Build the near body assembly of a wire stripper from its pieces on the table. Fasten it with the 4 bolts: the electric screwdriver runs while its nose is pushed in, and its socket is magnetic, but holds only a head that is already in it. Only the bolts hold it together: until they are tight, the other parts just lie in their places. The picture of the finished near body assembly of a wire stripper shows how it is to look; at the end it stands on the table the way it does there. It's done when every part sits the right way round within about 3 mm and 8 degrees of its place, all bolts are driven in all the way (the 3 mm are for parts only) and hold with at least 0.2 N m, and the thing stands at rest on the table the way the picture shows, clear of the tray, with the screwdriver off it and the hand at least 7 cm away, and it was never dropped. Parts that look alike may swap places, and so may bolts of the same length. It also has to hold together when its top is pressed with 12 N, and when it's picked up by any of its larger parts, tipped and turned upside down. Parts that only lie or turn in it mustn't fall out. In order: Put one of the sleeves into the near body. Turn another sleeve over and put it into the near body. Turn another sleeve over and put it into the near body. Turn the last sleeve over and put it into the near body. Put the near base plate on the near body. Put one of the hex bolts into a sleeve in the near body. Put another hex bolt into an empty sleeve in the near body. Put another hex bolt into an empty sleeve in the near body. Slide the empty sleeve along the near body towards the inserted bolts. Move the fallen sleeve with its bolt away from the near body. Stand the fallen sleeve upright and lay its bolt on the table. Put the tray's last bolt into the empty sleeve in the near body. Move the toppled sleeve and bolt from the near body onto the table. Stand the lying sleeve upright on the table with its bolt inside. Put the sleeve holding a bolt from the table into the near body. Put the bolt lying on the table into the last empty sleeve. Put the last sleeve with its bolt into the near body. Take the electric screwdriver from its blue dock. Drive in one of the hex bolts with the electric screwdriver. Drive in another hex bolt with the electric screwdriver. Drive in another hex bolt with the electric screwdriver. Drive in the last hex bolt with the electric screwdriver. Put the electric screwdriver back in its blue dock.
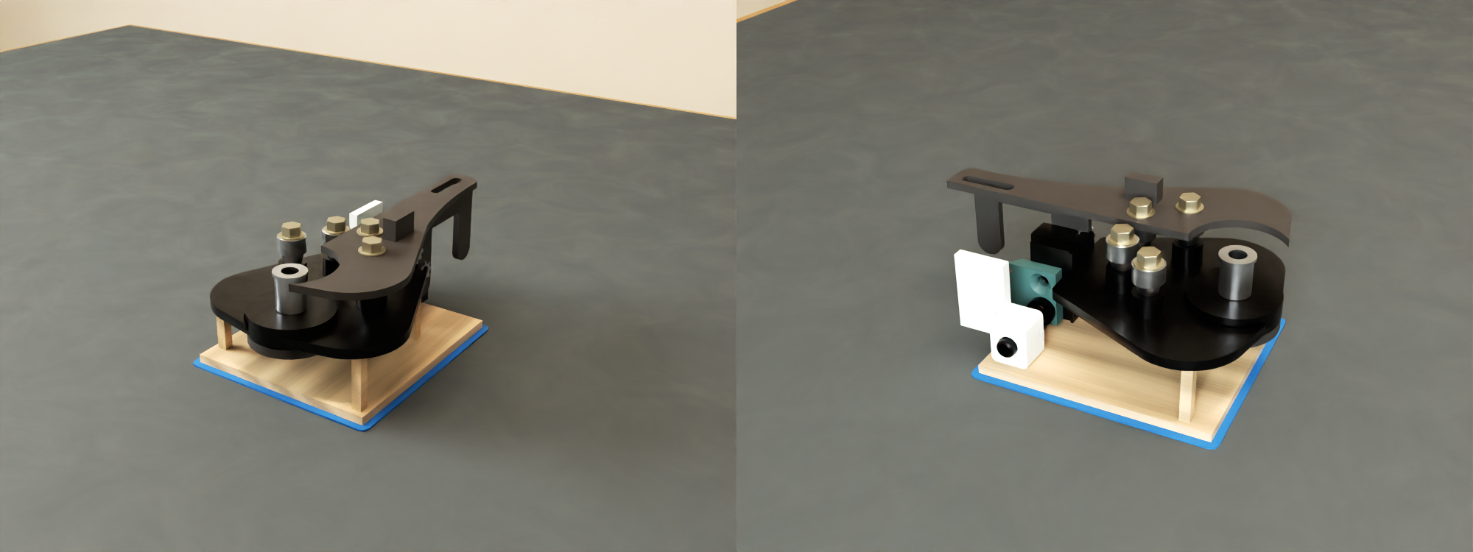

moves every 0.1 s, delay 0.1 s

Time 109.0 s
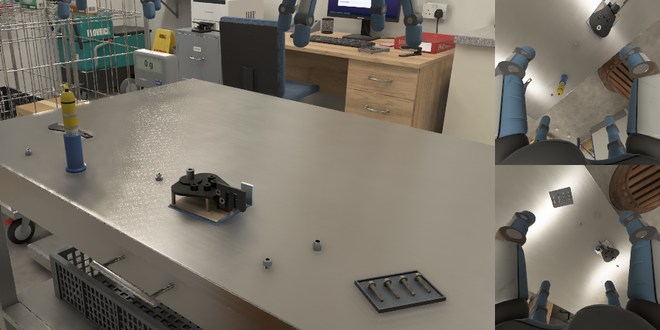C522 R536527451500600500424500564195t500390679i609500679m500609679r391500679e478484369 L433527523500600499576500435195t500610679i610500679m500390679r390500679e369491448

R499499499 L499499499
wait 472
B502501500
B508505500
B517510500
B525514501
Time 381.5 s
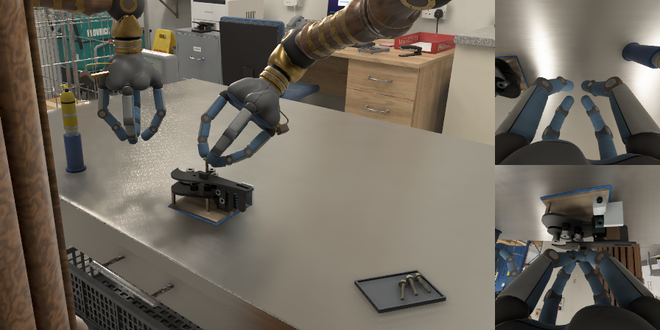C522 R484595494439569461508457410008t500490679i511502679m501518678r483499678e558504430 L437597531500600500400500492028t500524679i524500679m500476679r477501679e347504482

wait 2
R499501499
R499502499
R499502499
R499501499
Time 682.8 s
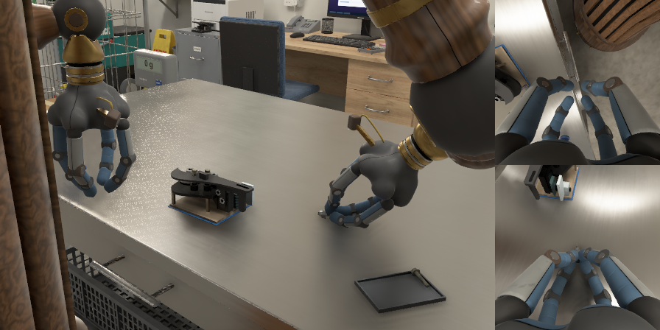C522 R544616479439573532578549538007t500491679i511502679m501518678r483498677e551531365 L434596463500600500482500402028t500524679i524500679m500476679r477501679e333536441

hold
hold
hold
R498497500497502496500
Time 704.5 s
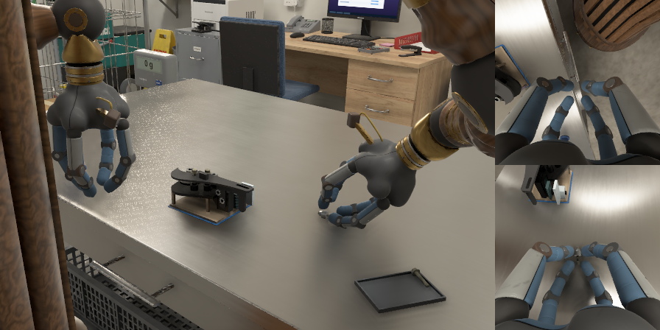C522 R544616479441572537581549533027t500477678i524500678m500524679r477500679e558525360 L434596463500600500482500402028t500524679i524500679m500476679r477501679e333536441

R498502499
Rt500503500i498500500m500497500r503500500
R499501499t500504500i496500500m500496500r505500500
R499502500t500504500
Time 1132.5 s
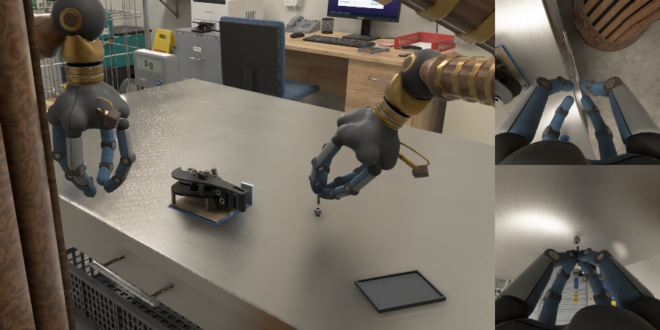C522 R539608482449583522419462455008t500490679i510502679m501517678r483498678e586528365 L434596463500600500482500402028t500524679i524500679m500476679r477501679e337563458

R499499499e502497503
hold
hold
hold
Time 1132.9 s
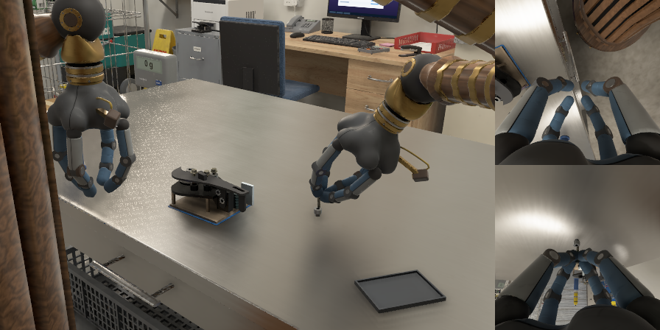C522 R539608482450584522418463456008t500490679i510502679m501517678r483498678e586527365 L434596463500600500482500402028t500524679i524500679m500476679r477501679e337563458

hold
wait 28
R500500500501500502500
R501502500504500505500
R501503500505500506500
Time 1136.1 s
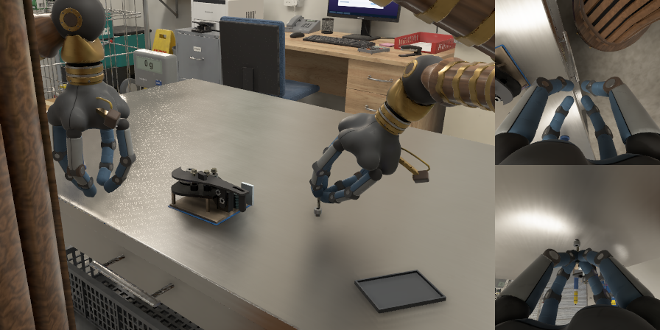C522 R540609482447581524420461455008t500490679i510502679m501517678r483498678e585529364 L434596463500600500482500402028t500524679i524500679m500476679r477501679e337563458

R500501500503500504500
hold
hold
hold
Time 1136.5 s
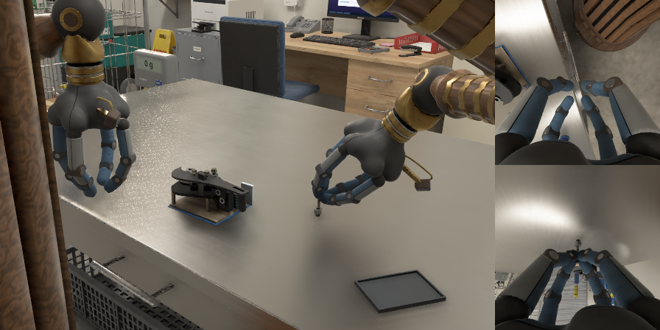C522 R540609483444579526421459454008t500490679i510502679m501517678r483498678e583532362 L434596463500600500482500402028t500524679i524500679m500476679r477501679e337563458

R499499499
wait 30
R498499499
hold
hold
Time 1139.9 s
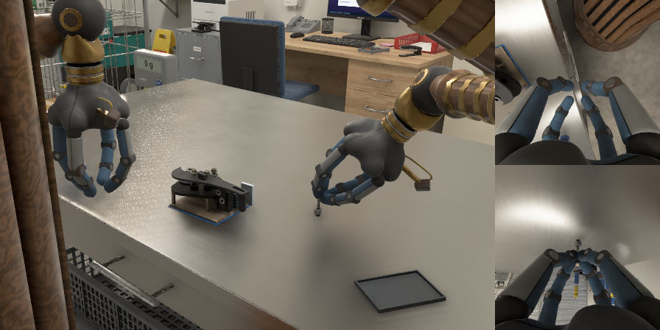C522 R540609483444579526421459454008t500490679i510502679m501517678r483498678e583532362 L434596463500600500482500402028t500524679i524500679m500476679r477501679e337563458

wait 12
R499499500
hold
hold
hold
hold
hold
hold
R499500500
R499501499
R499501499
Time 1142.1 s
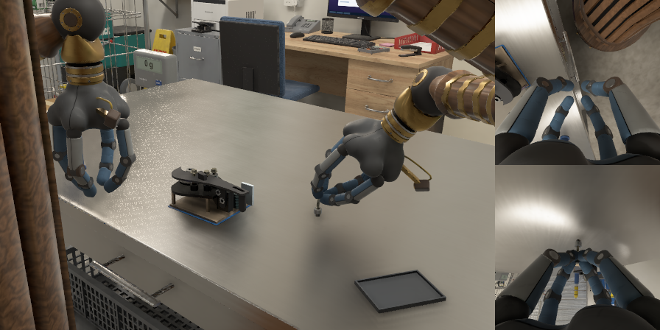C522 R540610483444579526421459454008t500490679i510502679m501517678r483498678e583532362 L434596463500600500482500402028t500524679i524500679m500476679r477501679e337563458

R499500499
hold
hold
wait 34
R499497499
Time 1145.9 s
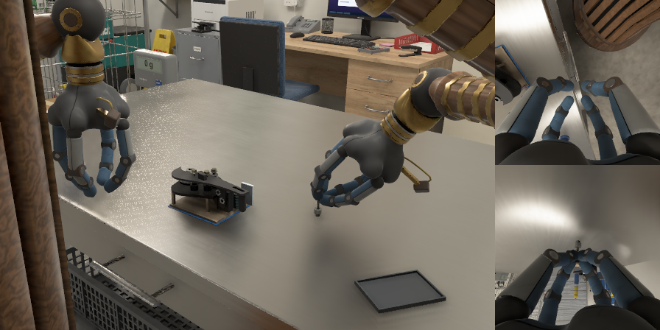C522 R540610483444579526421459454008t500490679i510502679m501517678r483498678e583532362 L434596463500600500482500402028t500524679i524500679m500476679r477501679e337563458

hold
hold
R499498499
hold
hold
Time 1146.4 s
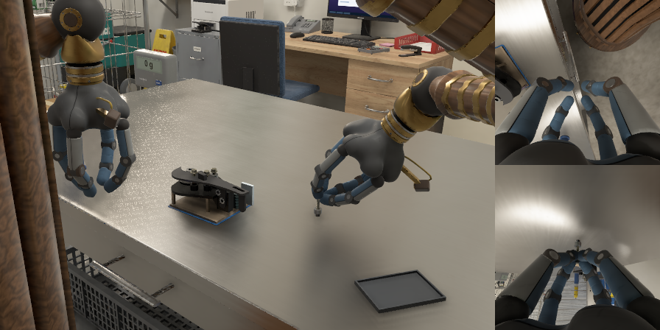C522 R540610483444579526421459454008t500490679i510502679m501517678r483498678e583532362 L434596463500600500482500402028t500524679i524500679m500476679r477501679e337563458

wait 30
R499500500
R499501500
R499501499
R499501499
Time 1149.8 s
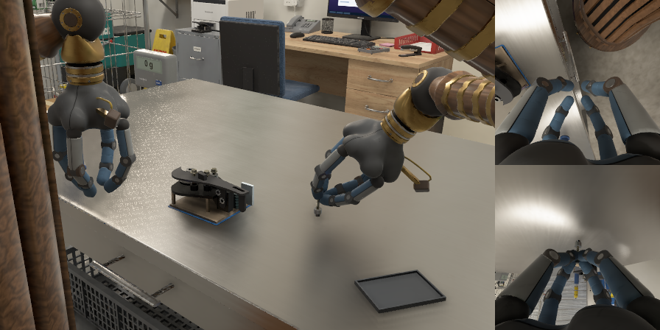C522 R540610483444579526421459454008t500490679i510502679m501517678r483498678e583532362 L434596463500600500482500402028t500524679i524500679m500476679r477501679e337563458

hold
R499499499
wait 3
R499500499
R500501499
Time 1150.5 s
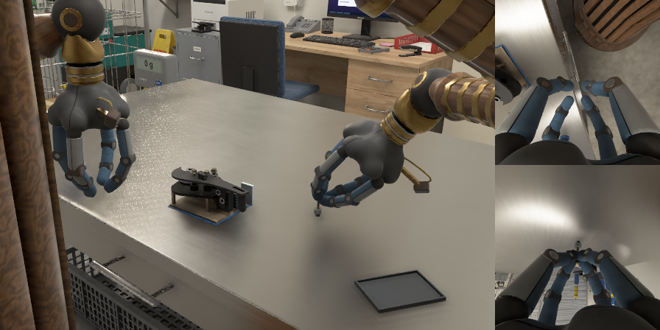C522 R540611483444579526421459454008t500490679i510502679m501517678r483498678e583532362 L434596463500600500482500402028t500524679i524500679m500476679r477501679e337563458

R500502499
R500502500
R499502500
R499502499
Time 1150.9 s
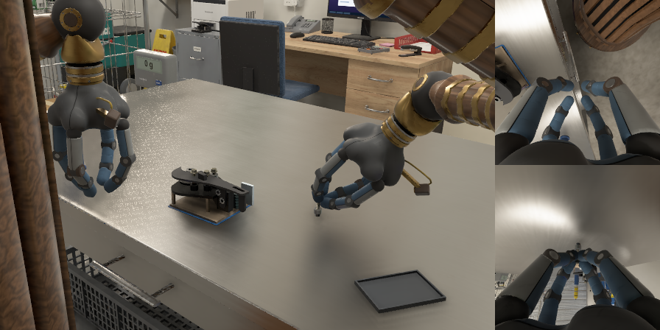C522 R540612483444578526421459454008t500490679i510502679m501517678r483498678e582533363 L434596463500600500482500402028t500524679i524500679m500476679r477501679e337563458

R499503499
R500502500
R499501500
hold
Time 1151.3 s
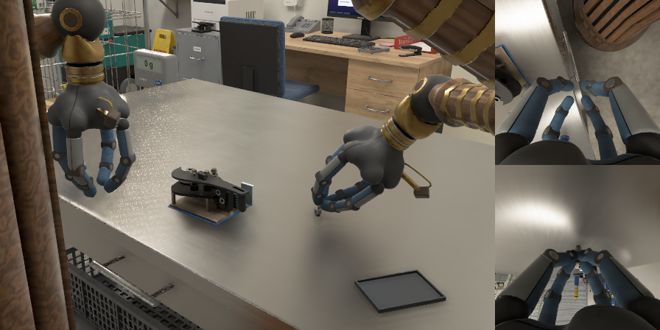C522 R540613483444578526421459454008t500490679i510502679m501517678r483498678e582534363 L434596463500600500482500402028t500524679i524500679m500476679r477501679e337563458

hold
hold
hold
hold
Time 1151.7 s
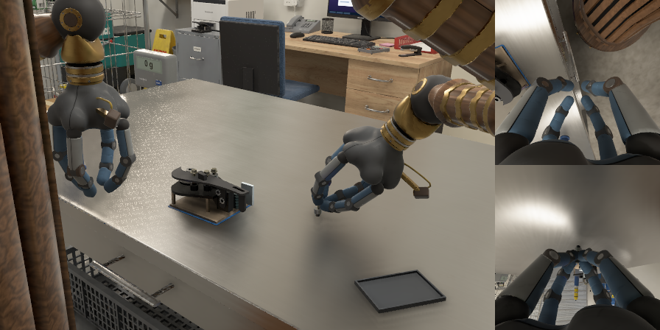C522 R540613483444579526421459454008t500490679i510502679m501517678r483498678e582534363 L434596463500600500482500402028t500524679i524500679m500476679r477501679e337563458

hold
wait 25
R499500499
hold
hold
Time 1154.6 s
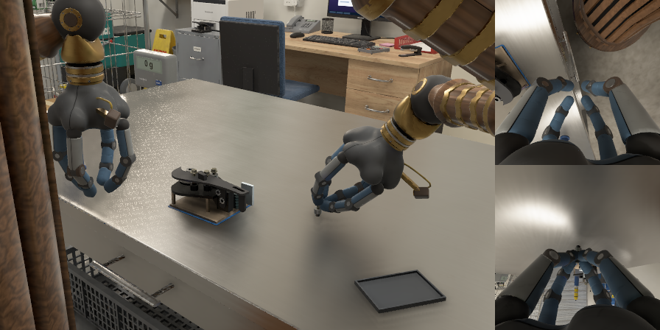C522 R540614483444579526421459454008t500490679i510502679m501517678r483498678e582534363 L434596463500600500482500402028t500524679i524500679m500476679r477501679e337563458

hold
hold
hold
R499499500t500500499i497498498m499498499r502502499
R500499500t500498500i500498499m499498500
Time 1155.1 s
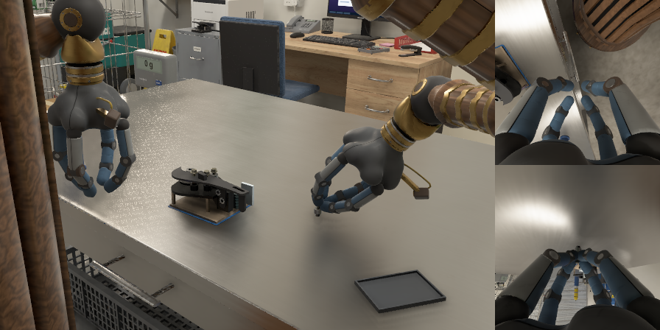C522 R540614483444579526421459454008t500490679i510502679m501517678r483498678e582534363 L434596463500600500482500402028t500524679i524500679m500476679r477501679e337563458

Rt500493500i507498499m499501500r499502500
Rt500489500i514499500m499507501r492502501
Rt500487501m498509500r490502500
Rt500491500m498508500r491501500
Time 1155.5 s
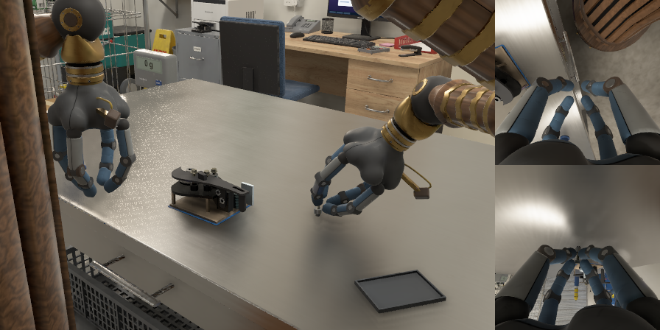C522 R540614483444579526421459454024t500479679i521500679m500522679r478500679e582534363 L434596463500600500482500402028t500524679i524500679m500476679r477501679e337563458

Rt500496500m499504500r496500500
Ri502500500m500501500r500500501
Rm501499500r501500500
hold
R499496499
R499490499t500499500i501500500m500501500e504493501
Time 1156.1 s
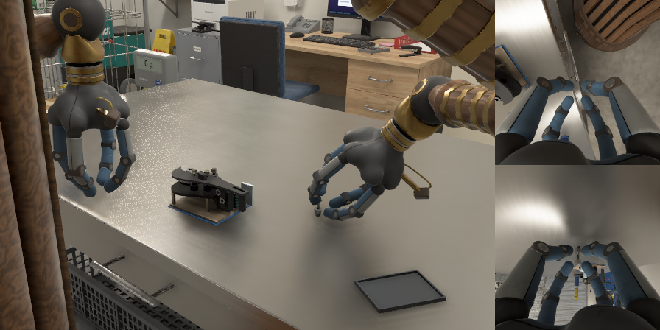C522 R540614483444579526421459454031t500475679i525500679m500525679r474500679e582534363 L434596463500600500482500402028t500524679i524500679m500476679r477501679e337563458

R500483498t500497500i503500500m500503500r497500500
R503477497t500499500i501500500m500501500r499500500
R504474497t500495500i506500500m500505500r494500500
R503474498
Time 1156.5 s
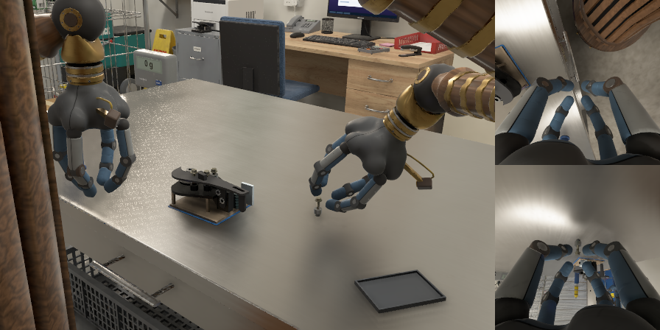C522 R541606482444579526421460454035t500473679i527500679m500527679r473500679e584529361 L434596463500600500482500402028t500524679i524500679m500476679r477501679e337563458

R502482499t500496500m500504500
R500491499
Re502497502
hold
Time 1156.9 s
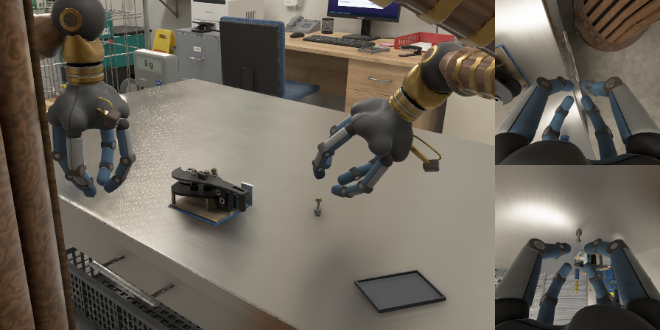C522 R542600482444579526421459454043t500468679i532500679m500531679r468500679e586527361 L434596463500600500482500402028t500524679i524500679m500476679r477501679e337563458

hold
hold
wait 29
Rt500494502i509500503m500507502r490500504
Rt500472507i533500508m500528507r457500508
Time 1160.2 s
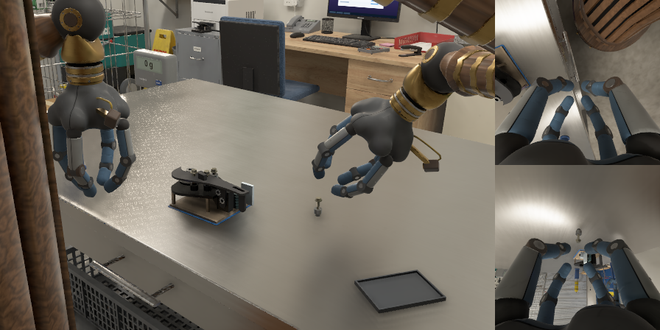C522 R542600482444579526421459454045t500467679i533500679m500532679r467500679e586526361 L434596463500600500482500402028t500524679i524500679m500476679r477501679e337563458

Rt500447506i575500501m500555506r424500501
Rt500436499i596500481m500566499r406500481
Rt500451494i579500473m500553493r433500478
Rt500472493i545500476r464500481
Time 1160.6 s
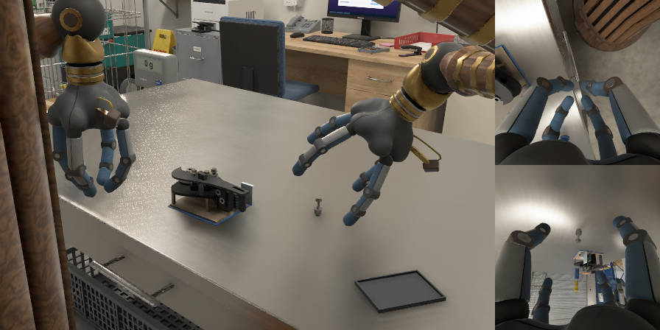C522 R542600482444579526421459454177t500401683i626500672m500597683r374500672e586526361 L434596463500600500482500402028t500524679i524500679m500476679r477501679e337563458

Ri520500486r486500490
Rt500496498r488500490
hold
Rt500505500m500498500
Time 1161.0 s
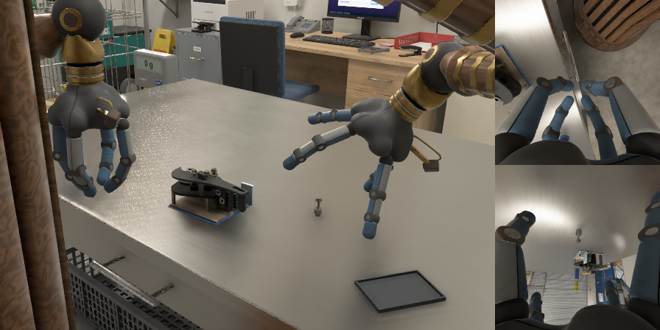C522 R542600482444579526421459454195t500390679i645500659m500609679r357500660e586526361 L434596463500600500482500402028t500524679i524500679m500476679r477501679e337563458

R497498500498504498500t500507500m500495500
R495498500495509495500t500508500m500493500
R495498500493510493500t500510500m500490500
R495498501493510494500t500509500m500489500
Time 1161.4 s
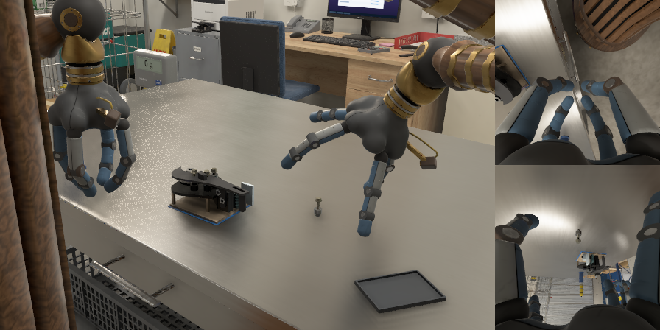C522 R541600482452584526415462465182t500400679i644500659m500601679r354500658e588523362 L434596463500600500482500402028t500524679i524500679m500476679r477501679e337563458

R495499501493511494500t500507500m500489500
R496499501493511494500t500505500m500489500
R496499500493510494500t500505500m500489500
R496500500493510494500t500506500m500489500e506487517
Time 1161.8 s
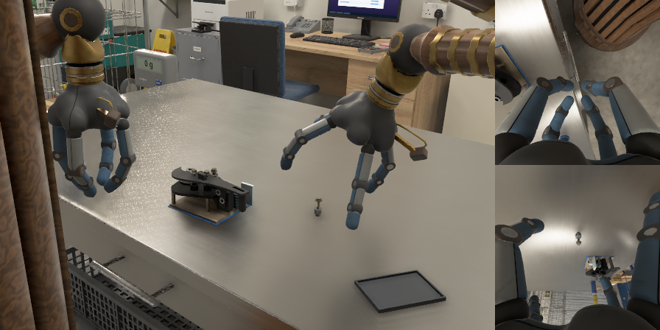C522 R541600483464590524407467484159t500409679i644500659m500587679r354500658e590518366 L434596463500600500482500402028t500524679i524500679m500476679r477501679e337563458

R496500500493510493500t500507500m500489500
R496499501493510493500t500508500m500489500
R495500501493511494500t500508500m500488500
R495500500493511494500t500508500m500488500
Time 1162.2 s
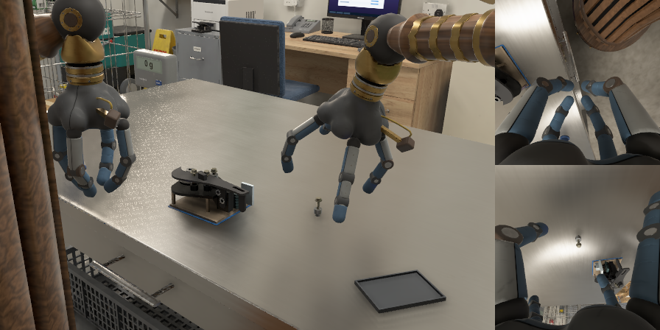C522 R540600483476595519403475503136t500418679i644500659m500574679r354500657e592514374 L434596463500600500482500402028t500524679i524500679m500476679r477501679e337563458

R495500500493510494500t500508500m500488500
R496499501493510494500t500508500m500488500
R496499501493510494500t500508500m500488500
R496500501493510493500t500509500m500488500
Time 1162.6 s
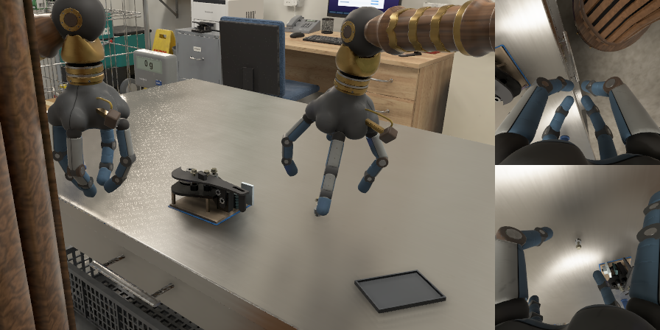C522 R539601484487599512403485521112t500428679i644500659m500560679r354500657e592512383 L434596463500600500482500402028t500524679i524500679m500476679r477501679e337563458

R496500501493510493500t500512500m500487500
R496500501493510494500t500512500m500487500
R496502501493509495500t500512500m500487500
R496504501494507495500t500512500m500487500
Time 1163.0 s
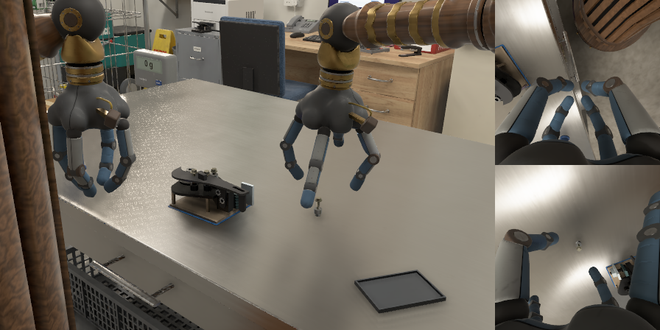C522 R538602484498600503407497536083t500442679i644500659m500545679r354500657e591511394 L434596463500600500482500402028t500524679i524500679m500476679r477501679e337563458

R496509501497504497500t500512500m500487500
R495514501t500513500m500487500
R497510500t500513500m500487500
R498503500t500513500m500493499
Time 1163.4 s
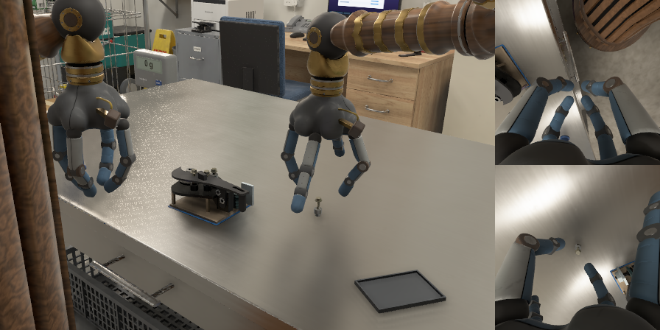C522 R536607485500600500408500540052t500458679i644500659m500530680r354500657e589514397 L434596463500600500482500402028t500524679i524500679m500476679r477501679e337563458

Rt500513500m500495499
Rt500513500
Rt500504497i501500499m500491496r501500501
Rt500511493i498500502m500479489r505500505
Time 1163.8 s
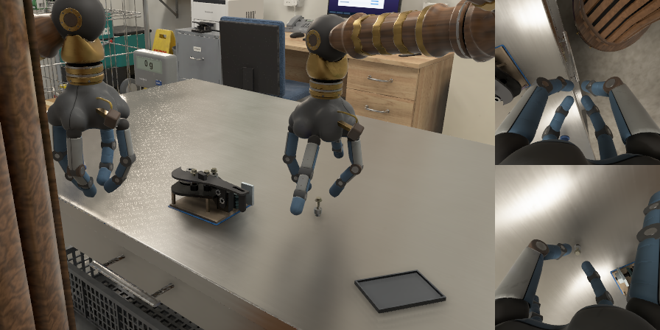C522 R536607485500600500408500539031t500473679i644500659m500524678r354500658e589514397 L434596463500600500482500402028t500524679i524500679m500476679r477501679e337563458

Rt500516490i494500505m500472484r508500506
Rt500516492i491500507m500477486r508500506
Ri491500507r508500506
Rt500502499i493500505m500498499r508500506
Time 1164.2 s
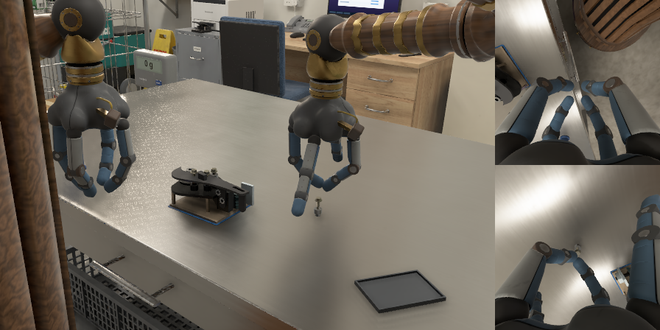C522 R536607485500600500408500539000t500486671i633500668m500501665r363500665e589514397 L434596463500600500482500402028t500524679i524500679m500476679r477501679e337563458

Rt500489508i512500490m500524513r491500493
Ri514500489
Rm500521511
Rt500497502i508500493
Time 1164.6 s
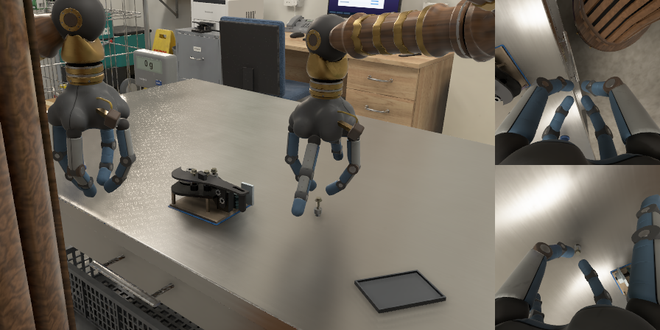C522 R536607485500600500408500539026t500476678i642500661m500522677r356500659e589514397 L434596463500600500482500402028t500524679i524500679m500476679r477501679e337563458

Rt500498502i504500496
Rt500499500
Rt500500499i504500496
Rt500501499i503500497
hold
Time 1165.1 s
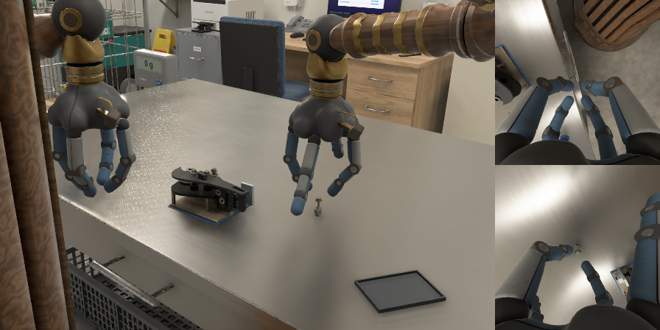C522 R536607485500600500408500539029t500475679i640500662m500524678r354500658e589514397 L434596463500600500482500402028t500524679i524500679m500476679r477501679e337563458

hold
Ri503500497
hold
Ri503500497
Ri503500497
Ri503500497
Ri503500497
Ri503500497
hold
Ri505500496
Ri506500495
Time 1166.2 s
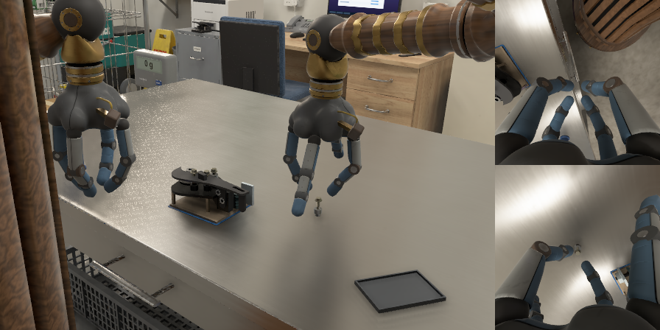C522 R536607485500600500408500539029t500475679i637500665m500524678r354500658e589514397 L434596463500600500482500402028t500524679i524500679m500476679r477501679e337563458

hold
Ri505500496
Ri505500496
Ri505500496
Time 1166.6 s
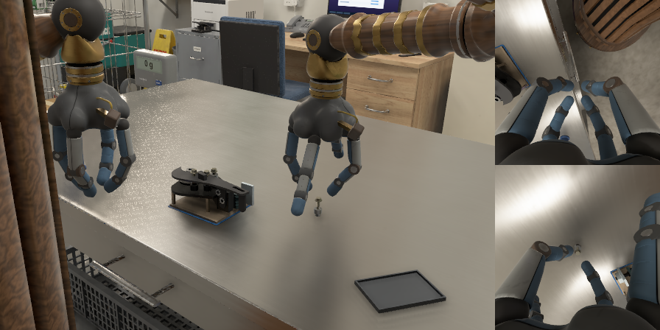C522 R536607485500600500408500539029t500475679i643500661m500524678r354500658e589514397 L434596463500600500482500402028t500524679i524500679m500476679r477501679e337563458

Ri503500497
hold
Ri502500498
hold
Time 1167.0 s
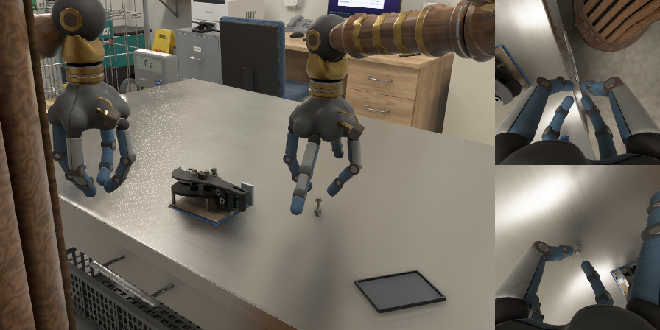C522 R536607485500600500408500539029t500475679i646500658m500524678r354500658e589514397 L434596463500600500482500402028t500524679i524500679m500476679r477501679e337563458

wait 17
R499500499
R499505499
R499511499
R499514499e497505504
R499514499
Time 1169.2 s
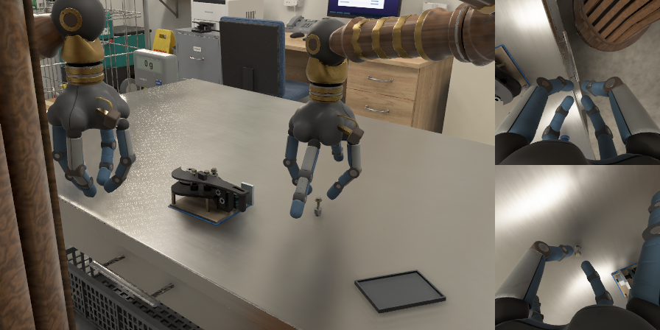C522 R536610485500600500408500539029t500475679i646500658m500524678r354500658e588516398 L434596463500600500482500402028t500524679i524500679m500476679r477501679e337563458

R499513498
R498512498
R499510498
R499508499
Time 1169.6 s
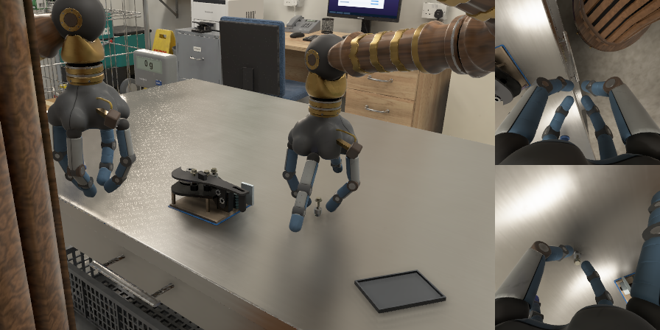C522 R536616484500600500408500539029t500475679i646500658m500524678r354500658e587518398 L434596463500600500482500402028t500524679i524500679m500476679r477501679e337563458

hold
R499500499
hold
Rt500505500m500496500
hold
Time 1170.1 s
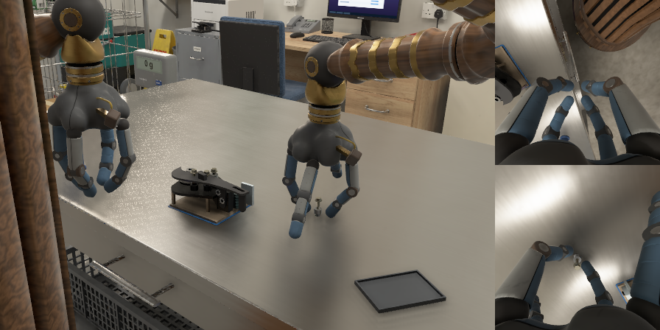C522 R536618484500600500408500539029t500475679i646500658m500524679r354500658e587519397 L434596463500600500482500402028t500524679i524500679m500476679r477501679e337563458

Rt500505500m500495500
Rt500505500m500495500
Rt500505500m500495500
Rt500505500m500495500
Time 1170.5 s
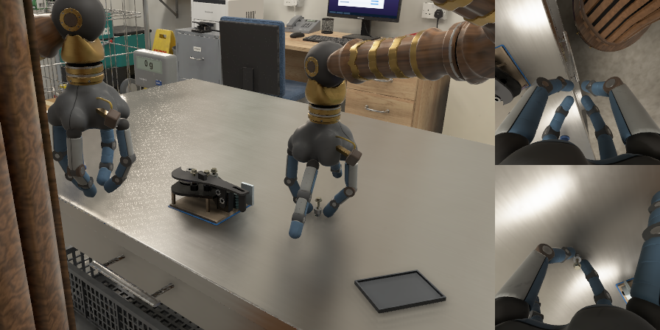C522 R536618484500600500408500539017t500482679i646500658m500519679r354500658e587519397 L434596463500600500482500402028t500524679i524500679m500476679r477501679e337563458

Rt500505500m500495500
Rt500502499m500497498
Rt500504497i495500504m500492495r505500504
Rt500505496i493500506m500490494r508500506
